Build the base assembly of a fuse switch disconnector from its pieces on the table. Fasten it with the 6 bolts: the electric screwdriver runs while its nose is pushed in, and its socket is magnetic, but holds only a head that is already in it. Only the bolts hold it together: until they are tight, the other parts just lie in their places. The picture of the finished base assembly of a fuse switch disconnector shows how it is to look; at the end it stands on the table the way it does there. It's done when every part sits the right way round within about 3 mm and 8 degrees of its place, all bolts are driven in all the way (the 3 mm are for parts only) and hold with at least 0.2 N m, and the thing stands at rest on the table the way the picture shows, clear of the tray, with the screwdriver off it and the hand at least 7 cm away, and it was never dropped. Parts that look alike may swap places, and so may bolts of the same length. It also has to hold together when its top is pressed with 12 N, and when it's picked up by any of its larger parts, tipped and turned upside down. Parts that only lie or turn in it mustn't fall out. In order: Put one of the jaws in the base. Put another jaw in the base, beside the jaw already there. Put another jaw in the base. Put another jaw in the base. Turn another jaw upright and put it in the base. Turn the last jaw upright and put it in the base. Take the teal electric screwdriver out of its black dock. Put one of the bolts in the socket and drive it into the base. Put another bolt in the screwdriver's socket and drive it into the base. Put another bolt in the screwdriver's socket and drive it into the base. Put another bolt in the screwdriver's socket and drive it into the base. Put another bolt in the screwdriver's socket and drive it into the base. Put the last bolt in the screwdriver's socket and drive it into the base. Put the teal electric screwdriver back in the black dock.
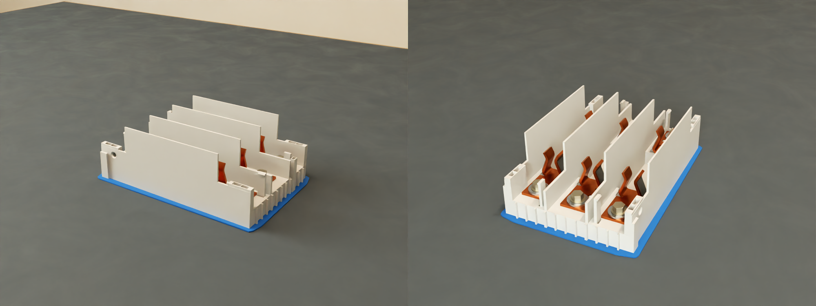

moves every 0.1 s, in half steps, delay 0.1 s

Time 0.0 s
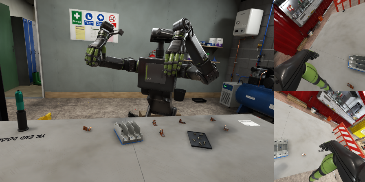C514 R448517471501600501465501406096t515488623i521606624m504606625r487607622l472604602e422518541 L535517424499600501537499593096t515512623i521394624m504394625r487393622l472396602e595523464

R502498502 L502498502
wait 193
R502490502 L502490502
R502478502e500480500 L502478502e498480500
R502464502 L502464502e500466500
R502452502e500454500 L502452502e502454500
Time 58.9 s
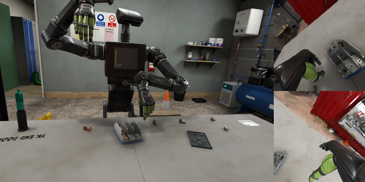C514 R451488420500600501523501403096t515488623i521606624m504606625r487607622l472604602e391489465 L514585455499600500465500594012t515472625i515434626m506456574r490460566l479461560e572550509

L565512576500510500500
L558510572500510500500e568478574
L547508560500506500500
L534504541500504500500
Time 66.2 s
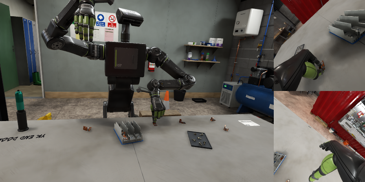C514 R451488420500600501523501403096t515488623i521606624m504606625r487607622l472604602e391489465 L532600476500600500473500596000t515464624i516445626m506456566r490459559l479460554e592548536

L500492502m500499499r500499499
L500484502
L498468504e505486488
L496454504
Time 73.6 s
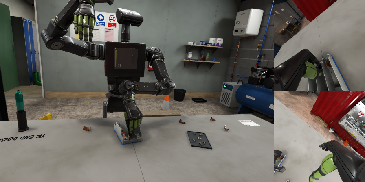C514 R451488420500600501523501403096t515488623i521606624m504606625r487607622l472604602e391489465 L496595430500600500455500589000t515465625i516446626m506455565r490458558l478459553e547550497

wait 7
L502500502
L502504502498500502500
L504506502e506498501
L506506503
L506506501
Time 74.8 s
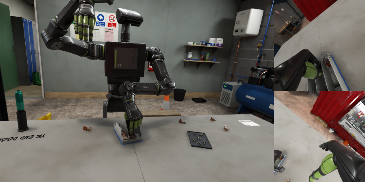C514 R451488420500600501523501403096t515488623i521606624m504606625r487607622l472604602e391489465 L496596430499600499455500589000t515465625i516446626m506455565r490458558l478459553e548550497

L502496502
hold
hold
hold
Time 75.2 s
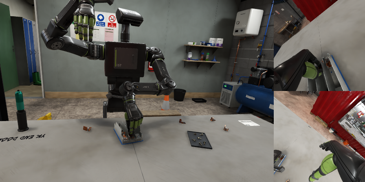C514 R451488420500600501522501403096t515488623i521606624m504606625r487607622l472604602e391489465 L497596429499600499455500589000t515465625i516447626m506455565r490458558l478459553e548550497

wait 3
L502498500t501494498i501505498
Lt500498500i500501500
Lt500501500i500499500
Lt500504500i500497500
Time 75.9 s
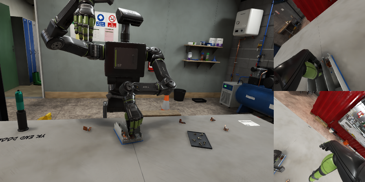C514 R451488420500600501523501403096t515488623i521606624m504606625r487607622l472604602e391489465 L497596429499600499455500589000t515465625i516445626m506455565r490458558l478459553e548550497

Lt500506499i499495499
Lt500510499i498484498m500501504r500500502l500501502
Lt500508499i499486498m500501507l500502503
Lt500501500i499492499r500501506l500501505
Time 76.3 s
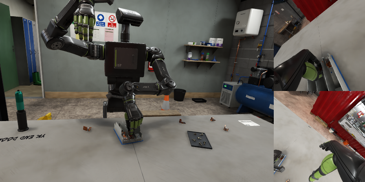C514 R451488420500600501523501403096t515488623i521606624m504606625r487607622l472604602e391489465 L497596429499600499455500589008t515471624i516441626m506456566r490458559l478459553e548550497

Li500500501m500500505l500501504
L502492504r500501505
L502482504t500498500l500500502
L502464502500502500500
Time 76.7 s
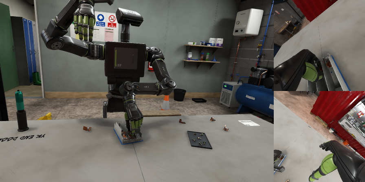C514 R451488420500600501523501403096t515488623i521606624m504606625r487607622l472604602e391489465 L497595429499600499455500589013t515473624i515434626m507457573r490460565l478461559e549550497

L502452502
L502456502m500500501
L502468502
L502482502
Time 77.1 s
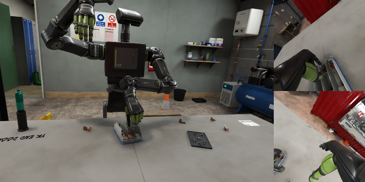C514 R451488420500600501523501403096t515488623i521606624m504606625r487607622l472604602e391489465 L497587430499600499456500590012t515472624i515434626m507456574r490460566l478461560e549547495

hold
L502496502
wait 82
L502496502
L506490505500504500500
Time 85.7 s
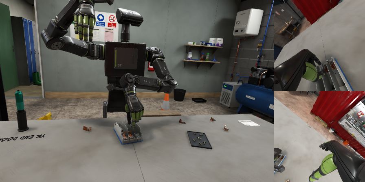C514 R451488420500600501523501403096t515488623i521606624m504606625r487607622l472604602e391489465 L497585430499600500456500590012t515472624i515434626m507456574r490460566l478461560e550547495

L513484509500510500500
L526484518500520500500
L541488530500530500500
L559494539500542500500e597490541
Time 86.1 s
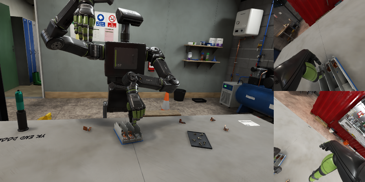C514 R450488420500600501523501403096t515488623i521606624m504606625r487607622l472604602e391489465 L500583431499600500463500593012t515472624i515434626m507456574r490460566l478461560e555546496

L568500548500552500500
L572502553500556500500
L573504553502556500500
L574504551502556500500
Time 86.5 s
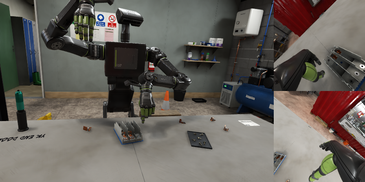C514 R451488420500600501523501403096t515488623i521606624m504606625r487607622l472604602e391489465 L513583441500600500498500600012t515472624i515434626m507456574r490460566l478461560e577543508

L574504551500558502500
L573504553500558502500e577448583
L573506553502558500500
L576506551502558500500
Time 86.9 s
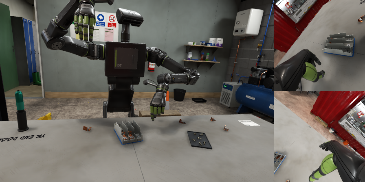C514 R451488420500600501523501403096t515488623i521606624m504606625r487607622l472604602e391489465 L528584452500600500540500592012t515472624i515434626m507456574r490460566l478461560e596535526

L578508551502556502500
L578506551500556502500
L576506551500558500500
L574506551502558500500
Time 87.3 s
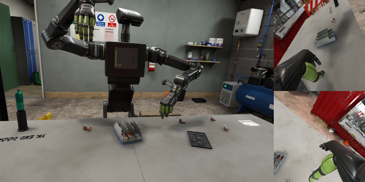C514 R451488420500600501523501403096t515488623i521606624m504606625r487607622l472604602e391489465 L545586463500600500575500567012t515472624i515434626m507456574r490460566l478461560e605525541

L572506553502558500500
L570506553502558500500
L570506551502556500500
L564506546502550500500
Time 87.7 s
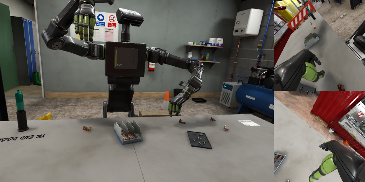C514 R451488420500600501523501403096t515488623i521606624m504606625r487607622l472604602e391489465 L560587475500600500596500529012t515472624i515434626m507456574r490460566l478461560e607522549

L555506537502542500500
L538504528502530500500
L520500518502520500500
L509498509
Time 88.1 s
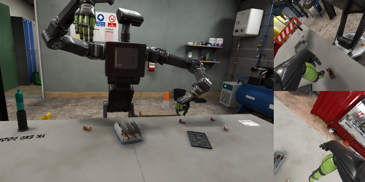C514 R451488420500600501523501403096t515488623i521606624m504606625r487607622l472604602e391489465 L572588483500600500600500499012t515472624i515434626m507456574r490460566l478461560e607522551

hold
hold
hold
hold
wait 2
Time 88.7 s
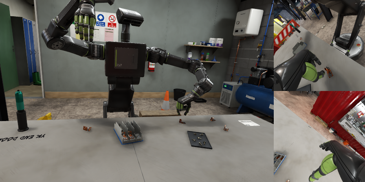C514 R451488420500600501523501403096t515488623i521606624m504606625r487607622l472604602e391489465 L574588484500600501600500495012t515472624i515434626m507456574r490460566l478461560e607522550

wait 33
L498502502
L496512502
L496522504500500498500
L495530506
L495534506
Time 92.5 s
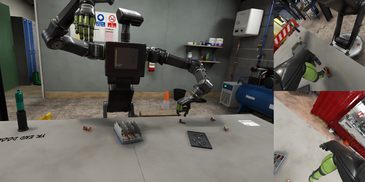C514 R451488420500600501523501403096t515488623i521606624m504606625r487607622l472604602e391489465 L573591484500600501600500495012t515472624i515434626m507456574r490460566l478461560e607523550

L496530504
L498520502
L498512502
L498506502
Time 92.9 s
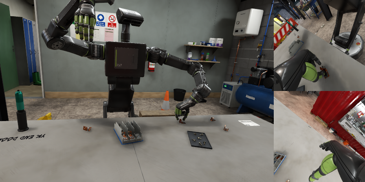C514 R451488420500600501523501403096t515488623i521606624m504606625r487607622l472604602e391489465 L573598485500600501600500495012t515472624i515434626m507456574r490460566l478461560e606526549

hold
hold
Lt500495500i501506500
hold
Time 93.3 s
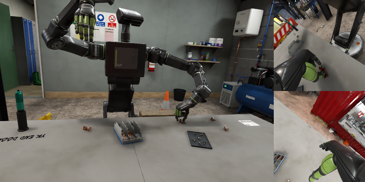C514 R451488420500600501523501403096t515488623i521606624m504606625r487607622l472604602e391489465 L573599485501600501600500495011t515472624i515435626m507456574r490460566l478461560e606526549

Li501506500
Lt500496500i500506500
Lt500496500i500506500
Lt499496500i500506500
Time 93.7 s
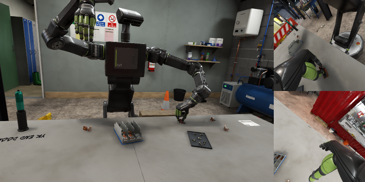C514 R451488420500600501523501403096t515488623i521606624m504606625r487607622l472604602e391489465 L573599485501600501600500495001t515466624i516443626m507456574r490460566l478461560e606526549

Lt500499500
Lt500496498i501506497m500500499r500500499l501500499
Lt501493498i502508497m500500497r500500497l501500497
Lt501490497i501508497
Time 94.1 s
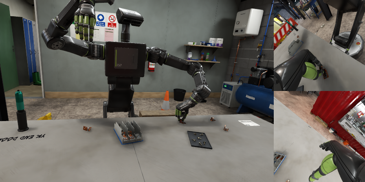C514 R451488420500600501523501403096t515488623i521606624m504606625r487607622l472604602e391489465 L573599485501600501600500495000t515466624i516445626m507456574r490460566l479461559e606526549

Lm500500497r500500497
Lt501492498m500500497r500500497l500500498
Lm500500497l500500498
Lm500500497r500500497l500500498
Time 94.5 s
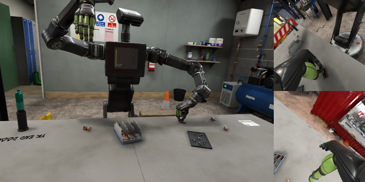C514 R451488420500600501523501403096t515488623i521606624m504606625r487607622l472604602e391489465 L573599485501600501600500495000t515464624i516445626m507456569r490460561l479461556e606526549

Li501509497m500500497r500499498l500499498
Lm500500497
Lr499499499
L498496502r499499499l500499499
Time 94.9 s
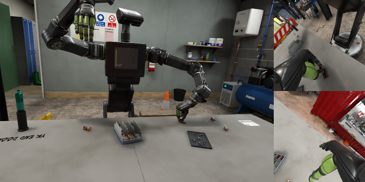C514 R451488420500600501523501403096t515488623i521606624m504606625r487607622l472604602e391489465 L573599485501600501600500495000t515465624i516445626m507456566r490459559l479460554e606526549

L498492502
L500480502m500499500r500499499
L500464502i501508498
L496452500498498500500
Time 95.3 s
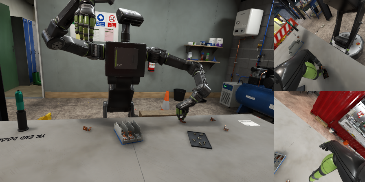C514 R451488420500600501523501403096t515488623i521606624m504606625r487607622l472604602e391489465 L573596485501600501600500495000t515465624i516445626m507456566r490458558l478459553e606525550

L488444497500494500500e507474507
L475446492500484500500
L453456482500472500500
L432470474500460500500
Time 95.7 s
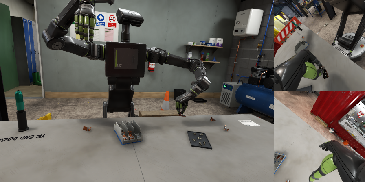C514 R451488420500600501523501403096t515488623i521606624m504606625r487607622l472604602e391489465 L567585482501600501600499507000t515464624i516445626m507455566r490458558l478459553e608520552

L417484466500450500500
L409492462500444500500
L405496459500442500500
L405496459500442500500
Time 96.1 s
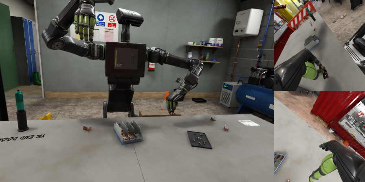C514 R451488420500600501523501403096t515488623i521606624m504606625r487607622l472604602e391489465 L549583474501600502589499545000t515464624i516445626m507455566r490458558l478459553e607522547

L407496461498444500500
L409496462498444500500
L407494461498442500500
L407496461498440500500
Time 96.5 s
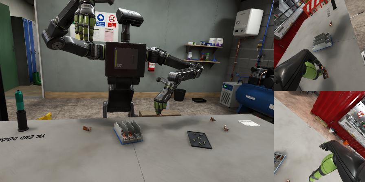C514 R451488420500600501522501403096t515488623i521606624m504606625r487607622l472604602e391489465 L529582465500600502563498578000t515464624i516445626m507455566r490458558l478459553e601529534

L407496459498440500500
L409496458498440500500
L410494456498440500500t502493498
L409496458500440498500
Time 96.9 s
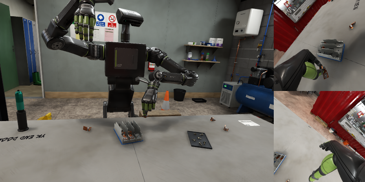C514 R451488420500600501522501403096t515488623i521606624m504606625r487607622l472604602e391489465 L512582456499600501529499596000t515464624i516446626m507455566r490458558l478459553e590539520

L409496462500440498500
L411498464500442498500
L417500466500446498500
L426506471500452498500
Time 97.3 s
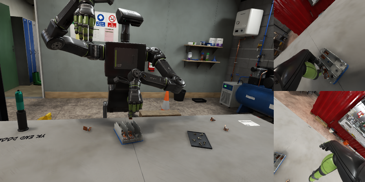C514 R451488420500600501522501403096t515488623i521606624m504606625r487607622l472604602e391489465 L493581447498600501486498599000t516464624i516446626m507455566r490458558l478459553e564548502

L446512479500464498500
L465514487498476500500t500493498
L484514495498488500500
L496512500
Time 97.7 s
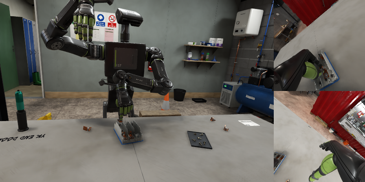C514 R450488420500600501523501403096t515488623i521606624m504606625r487607622l472604602e391489465 L482584443499600501463499593000t516464624i516446626m507455566r490458558l478459553e544550496

hold
hold
hold
hold
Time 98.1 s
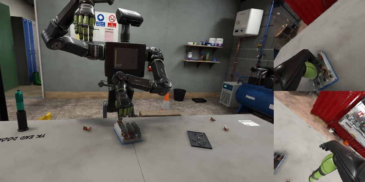C514 R451488420500600501523501403096t515488623i521606624m504606625r487607622l472604602e391489465 L482585442499600501462499593000t515464624i516446626m507455566r490458558l478459553e542551496

hold
Lt501493498
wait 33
L502500502500498500500
L504506500500496500500
L504514498500494500500
L504520496500494500500
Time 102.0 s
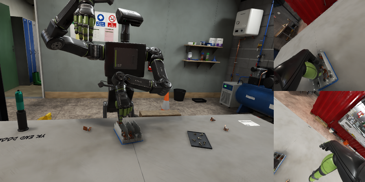C514 R451488420500600501523501403096t515488623i521606624m504606625r487607622l472604602e391489465 L483587442499600501461499592000t515464624i516446626m507455566r490458558l478459553e542552496

L500522500
L498524502498498500500e498504504
L497520506
L499514506
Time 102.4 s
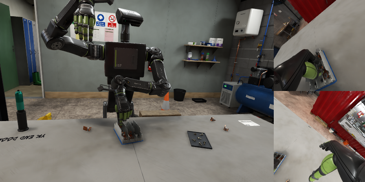C514 R451488420500600501523501403096t515488623i521606624m504606625r487607622l472604602e391489465 L482592442499600501458499591000t515464624i516446626m507455566r490458558l478459553e541553497

L499510506
L500504504
L500500502
Lt502493498
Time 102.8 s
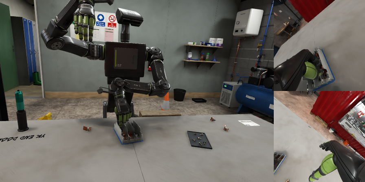C514 R451488420500600501523501403096t515488623i521606624m504606625r487607622l472604602e391489465 L482594442499600501458499591000t515464624i516446626m507455566r490458558l478459553e541554498

hold
hold
Lt501493498
hold
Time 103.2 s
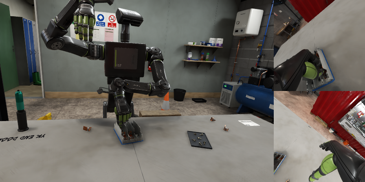C514 R451488420500600501523501403096t515488623i521606624m504606625r487607622l472604602e391489465 L482594442499600500458499591000t516464624i516446626m507455566r490458558l478459553e541554498

hold
Lt500493498
hold
hold
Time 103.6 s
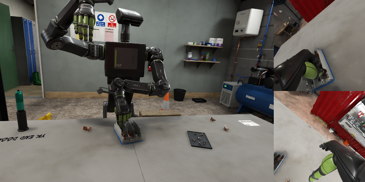C514 R451488420500600501523501403096t515488623i521606624m504606625r487607622l472604602e391489465 L482594442499600500458499591000t516464624i516446626m507455566r490458558l478459553e541554498

hold
hold
L502500502i501507497
L502502502502500502500
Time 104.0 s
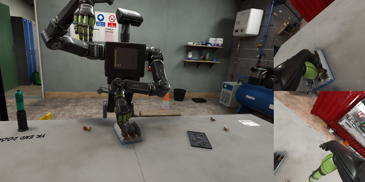C514 R451488420500600501523501403096t515488623i521606624m504606625r487607622l472604602e391489465 L482594442499600500458499591000t516464624i516446626m507455566r490458558l478459553e541554498

L504506502
L502498502500500500500
L500496504
hold
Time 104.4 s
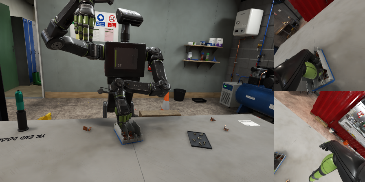C514 R451488420500600501523501403096t515488623i521606624m504606625r487607622l472604602e391489465 L482595442498600501458498591000t516463624i516446626m507455566r490458558l478459553e541554498

hold
hold
Lt500494498i501507498
hold
hold
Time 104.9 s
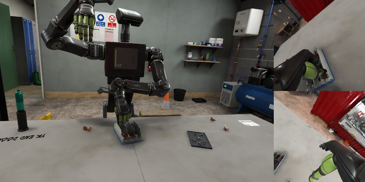C514 R451488420500600501523501403096t515488623i521606624m504606625r487607622l472604602e391489465 L482594442499600501458499591000t516463624i516447626m507455566r490458558l478459553e541554498

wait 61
L502502502
L504504502500502500500
L502498502500500500500
L500498502500500500500
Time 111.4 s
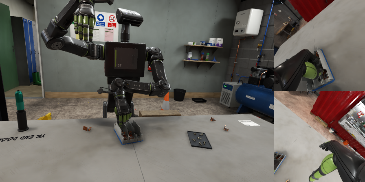C514 R451488420500600501523501403096t515488623i521606624m504606625r487607622l472604602e391489465 L482595442499600501459499591000t515463624i516447626m507455566r490458558l478459553e541554498

L500498502
hold
hold
hold
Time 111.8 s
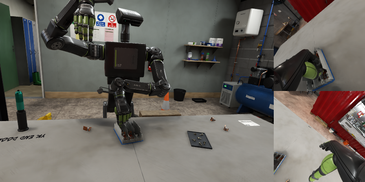C514 R451488420500600501523501403096t515488623i521606624m504606625r487607622l472604602e391489465 L482594442499600501459499591000t515463624i516447626m507455566r490458558l478459553e541554498

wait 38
L502500502
L504500500
hold
hold
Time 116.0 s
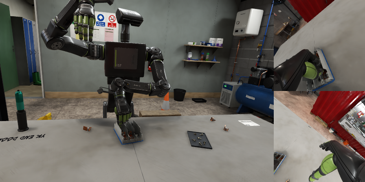C514 R450488420500600501523501403096t515488623i521606624m504606625r487607622l472604602e391489465 L482594442499600501459499591000t515463624i517448625m507455566r490458558l478459553e541554498

L502502502
hold
hold
hold
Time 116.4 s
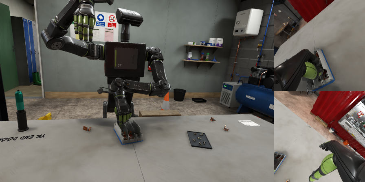C514 R450488420500600501522501403096t515488623i521606624m504606625r487607622l472604602e391489465 L482594442499600501459499591000t515463624i517448625m507455566r490458558l478459553e541554498

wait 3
Lt500496499i501503499m500501501r500500501l501501501
Lt500502500i500495500m500501504r500501504l501502503
Lt500508500i499489500m500501508l500500503
Lt499509501i498487500l500501505
Lt499508501i498489500m500500502r500500502l500501504
Lt500503500i499495500m499500502r500500502
